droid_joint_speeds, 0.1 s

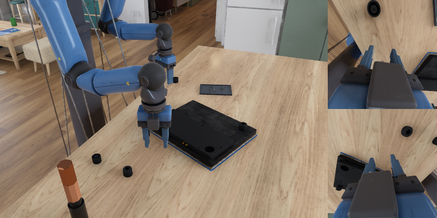R joints 0 10 99 0 -110 60, 490 -216 92, 0 0 -100, -87 -50 0, 46. L joints 2 -36 133 -1 -97 72, 217 224 59, 0 0 -100, 96 -27 0, 50. Torso joints 691. Base. Camera 925 -759 638, -51 69 -52, 82 58 -4

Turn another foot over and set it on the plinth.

[0.00, 0.00, 0.01, 0.00, 0.00, 0.00, 0.51, 0.02, -0.06, 0.02, 0.00, 0.05, -0.02, 0.47, 0.000, 0.000, 0.000, 0.00]
